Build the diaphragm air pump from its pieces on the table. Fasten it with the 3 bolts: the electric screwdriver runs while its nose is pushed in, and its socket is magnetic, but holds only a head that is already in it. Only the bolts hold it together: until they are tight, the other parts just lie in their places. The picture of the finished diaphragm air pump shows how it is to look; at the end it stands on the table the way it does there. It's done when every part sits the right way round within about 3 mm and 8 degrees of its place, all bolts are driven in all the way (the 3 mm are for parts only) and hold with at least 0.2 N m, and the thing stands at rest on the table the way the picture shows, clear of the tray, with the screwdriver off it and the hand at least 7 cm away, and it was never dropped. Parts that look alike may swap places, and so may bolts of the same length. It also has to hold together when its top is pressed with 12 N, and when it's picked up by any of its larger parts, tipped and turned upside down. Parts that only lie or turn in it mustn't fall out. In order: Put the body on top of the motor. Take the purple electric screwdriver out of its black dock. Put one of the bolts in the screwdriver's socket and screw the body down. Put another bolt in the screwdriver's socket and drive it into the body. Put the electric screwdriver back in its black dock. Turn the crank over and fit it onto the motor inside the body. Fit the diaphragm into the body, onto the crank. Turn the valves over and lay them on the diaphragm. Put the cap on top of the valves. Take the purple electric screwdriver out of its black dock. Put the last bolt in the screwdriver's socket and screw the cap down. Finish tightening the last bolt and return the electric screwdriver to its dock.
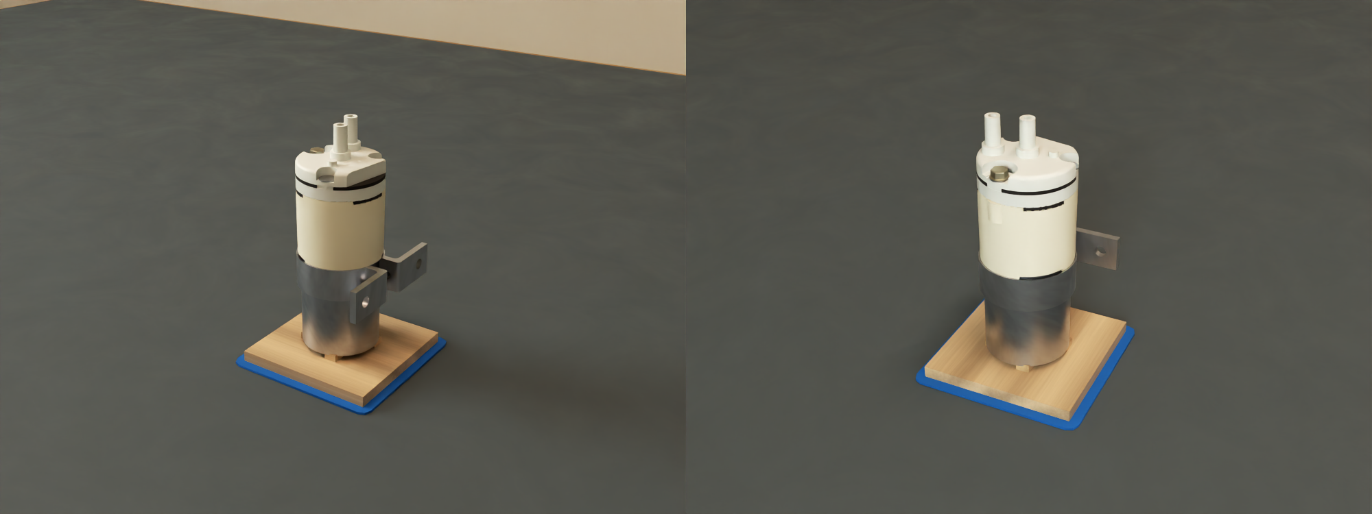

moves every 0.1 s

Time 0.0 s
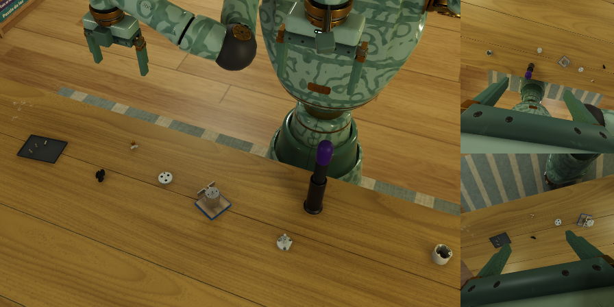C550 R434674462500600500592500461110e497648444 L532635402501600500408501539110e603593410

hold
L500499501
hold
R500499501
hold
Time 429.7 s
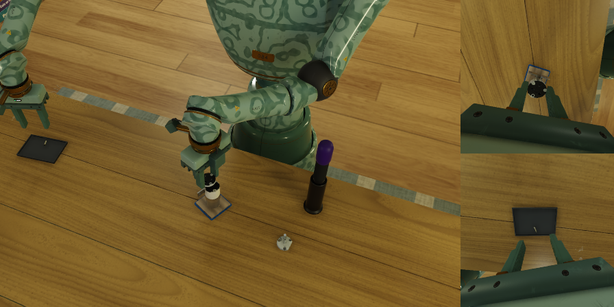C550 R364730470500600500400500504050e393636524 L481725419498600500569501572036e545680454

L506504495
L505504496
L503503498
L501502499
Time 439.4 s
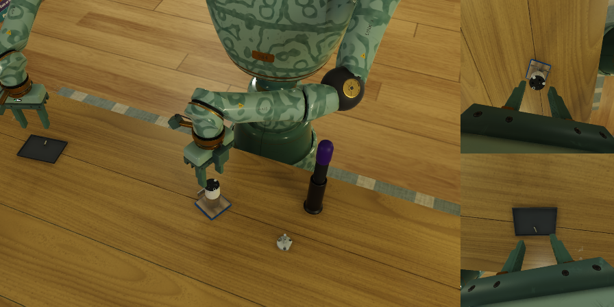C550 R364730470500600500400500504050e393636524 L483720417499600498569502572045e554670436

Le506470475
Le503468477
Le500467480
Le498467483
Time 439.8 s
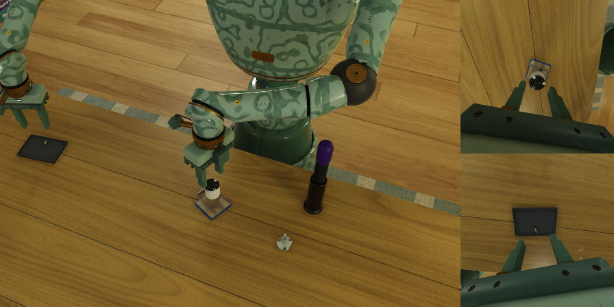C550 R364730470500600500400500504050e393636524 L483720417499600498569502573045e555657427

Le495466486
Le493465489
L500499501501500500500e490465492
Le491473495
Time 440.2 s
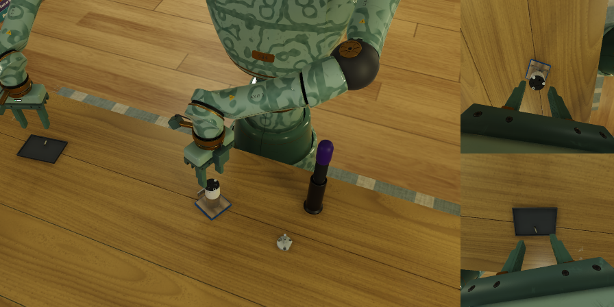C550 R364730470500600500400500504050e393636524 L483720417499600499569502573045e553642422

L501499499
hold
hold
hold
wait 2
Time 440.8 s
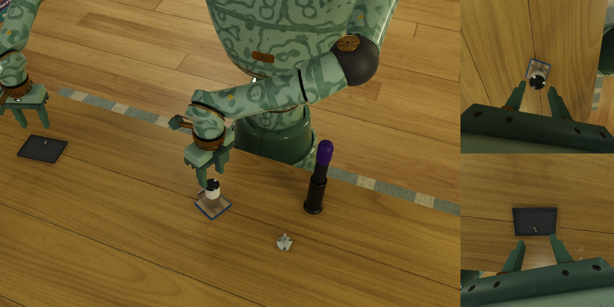C550 R364730470500600500400500504050e393636524 L483720417499600499569502573045e552639421

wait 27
L501500500500498500500
L502500499500497500471
L504499498500495499500
L505498497500492499500
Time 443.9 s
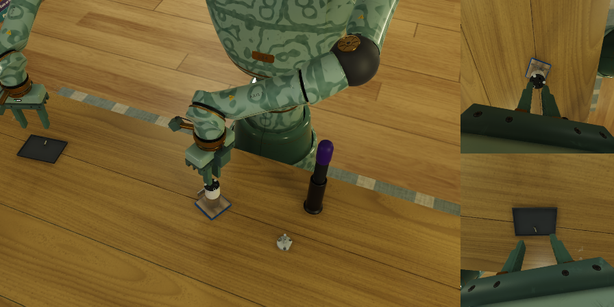C550 R364730470500600500400500504050e393636524 L484720417499600499565501576016e552639421

L508498495501488499500
L511499493501485498500
L513498491501482497500
L512498491501481497500
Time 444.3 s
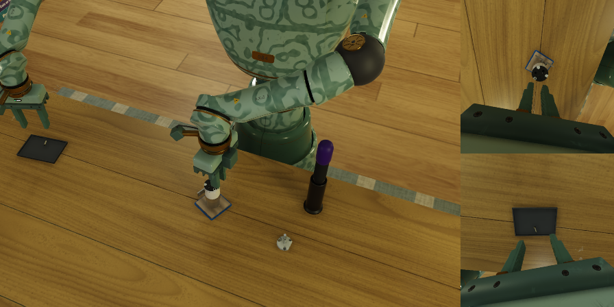C550 R364730470500600500400500504050e393636524 L488720414502600500548499588016e554638420

L512498492501482498500
L513499493501483498500e505493497
L513499493502483497500
L512498492502482497500
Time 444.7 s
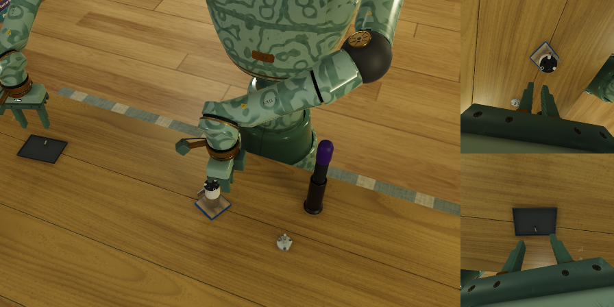C550 R364730470500600500400500504050e393636524 L493719410505600503523496597016e556635419

L513499492501481497500
L513500493501481497500
L513501494501482498500
L512501493501483498500
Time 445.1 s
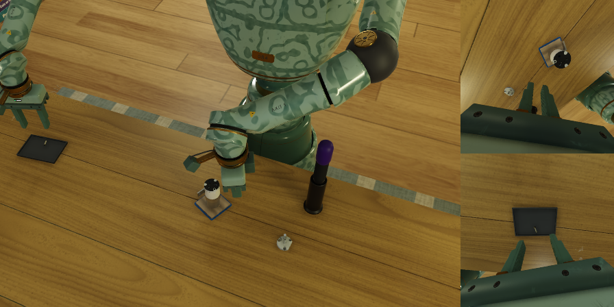C550 R364730470500600500400500504050e393636524 L499719407507599507495494600016e559634418

L512501493501483497500
L512502492501482497500
L512503492501481498500
L512503493501481498500
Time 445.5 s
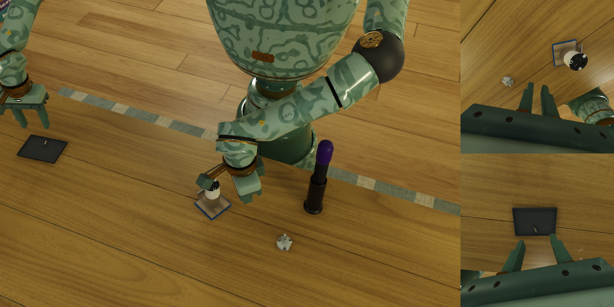C550 R364730470500600500400500504050e393636524 L504720403509599510468493594016e561634417

L513503493501482497500
L512503493501483497500
L512503493501482498500
L513503492501482498500
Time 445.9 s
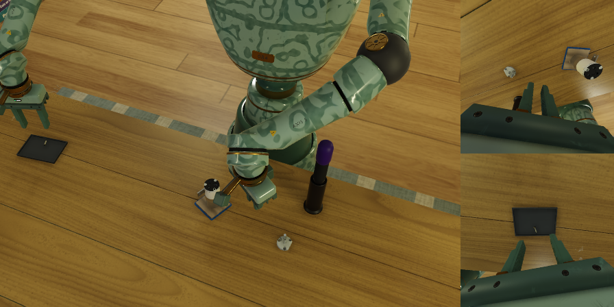C550 R364730470500600500400500504050e393636524 L509722400509599514443493582016e564635417

L514504492501482497500e505499499
L513504492501481497500
L512504492501482498500
L511505493501483498500
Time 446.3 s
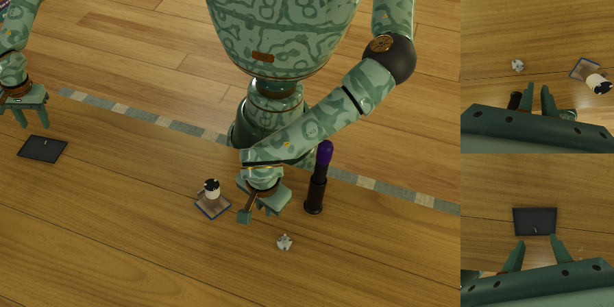C550 R364730470500600500400500504050e393636524 L515724397508598518423495564016e566635416

L511506493501482498500
L511506492501482497500
L512507492501481497500
L513507493501481498500
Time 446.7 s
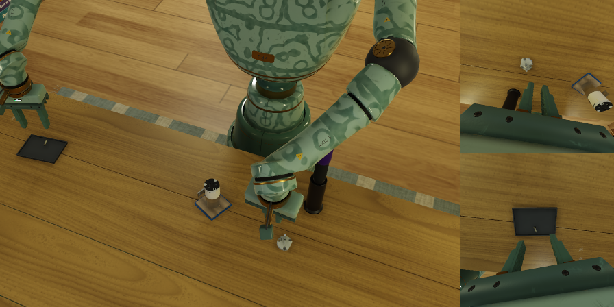C550 R364730470500600500400500504050e393636524 L519727393507597522408497540016e568637416

L513507494501482498500
L512507494501484498500
L510510495501486498500
L507513496501488498500
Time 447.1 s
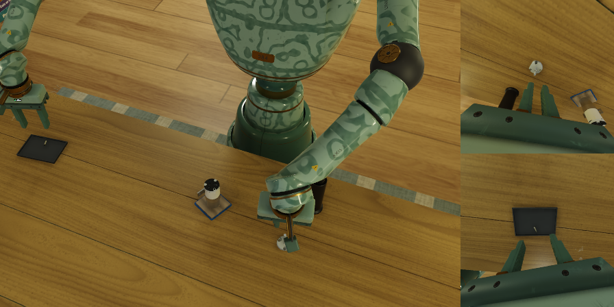C550 R364730470500600500400500504050e393636524 L524730391504597525401500516016e570640416

L505516498500491499500
L503518499500494499500
L502516500
L500514501
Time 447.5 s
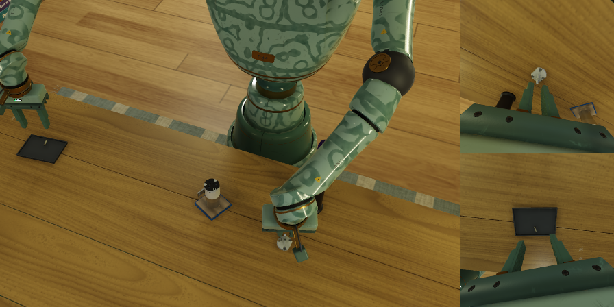C550 R364730470500600500400500504050e393636524 L526738390503596526400501507016e568646418

L499510501
L499507500
hold
L500501500
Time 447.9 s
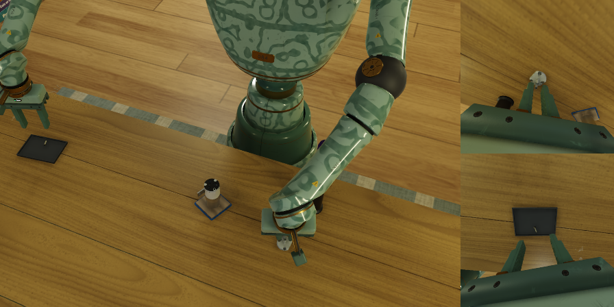C550 R364730470500600500400500504050e393636524 L526741390503596526400501507016e566649420

hold
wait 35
L500501500
L501503501
L501506502
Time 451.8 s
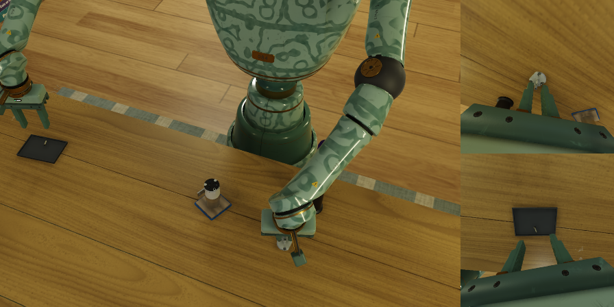C550 R364730470500600500400500504050e393636524 L526742390503597526400501507016e566650420

L501507501
L501506501
L501503501499500500500
hold
